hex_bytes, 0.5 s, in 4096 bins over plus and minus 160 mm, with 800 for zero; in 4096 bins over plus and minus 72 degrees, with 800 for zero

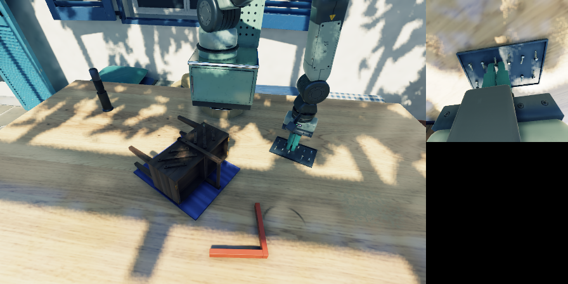R 288 484 533, 0 100 -1, 87 -1 -49, 6. Camera 502, 1 66 75, 100 -1 0

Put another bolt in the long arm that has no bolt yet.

7887A35FF8077B7842FF5
